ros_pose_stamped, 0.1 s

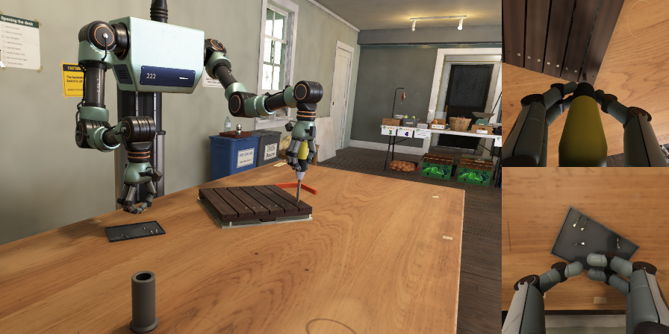R 438 -280 815, 0 0 -100, 30 -95 0, 4, tips 0 -11 129, 12 10 130, -12 10 130. L 635 188 937, -1 0 -100, 13 99 0, 24, tips 0 21 145, 12 -20 146, -12 -21 146. Base. Camera 1333 -723 1168, -70 68 -21, 69 72 5
right_pose: {position: {x: 0.4376, y: -0.2803, z: 0.8147}, orientation: {x: 0.988, y: 0.153, z: -0.002, w: 0.002}}
right_gripper: {position: 0.0043}
right_thumb: {thumb_x: 0.0000, thumb_y: -0.0114, thumb_z: 0.1293}
right_index: {index_x: 0.0115, index_y: 0.0101, index_z: 0.1305}
right_middle: {middle_x: -0.0115, middle_y: 0.0100, middle_z: 0.1305}
left_pose: {position: {x: 0.6348, y: 0.1877, z: 0.9371}, orientation: {x: -0.066, y: -0.998, z: 0.002, w: 0.006}}
left_gripper: {position: 0.0238}
left_thumb: {thumb_x: 0.0000, thumb_y: 0.0208, thumb_z: 0.1451}
left_index: {index_x: 0.0115, index_y: -0.0196, index_z: 0.1463}
left_middle: {middle_x: -0.0115, middle_y: -0.0206, middle_z: 0.1462}
base: {forward: 0.0000, left: 0.0000, turn_left: 0.000}

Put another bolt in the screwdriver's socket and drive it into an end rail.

right_pose: {position: {x: 0.4374, y: -0.2806, z: 0.8147}, orientation: {x: 0.988, y: 0.153, z: -0.002, w: 0.002}}
right_gripper: {position: 0.0045}
right_thumb: {thumb_x: 0.0000, thumb_y: -0.0116, thumb_z: 0.1295}
right_index: {index_x: 0.0115, index_y: 0.0106, index_z: 0.1302}
right_middle: {middle_x: -0.0115, middle_y: 0.0103, middle_z: 0.1301}
left_pose: {position: {x: 0.6351, y: 0.1875, z: 0.9370}, orientation: {x: -0.066, y: -0.998, z: 0.001, w: 0.008}}
left_gripper: {position: 0.0096}
left_thumb: {thumb_x: 0.0000, thumb_y: 0.0128, thumb_z: 0.1421}
left_index: {index_x: 0.0115, index_y: -0.0146, index_z: 0.1443}
left_middle: {middle_x: -0.0115, middle_y: -0.0146, middle_z: 0.1442}
base: {forward: 0.0000, left: 0.0001, turn_left: 0.000}
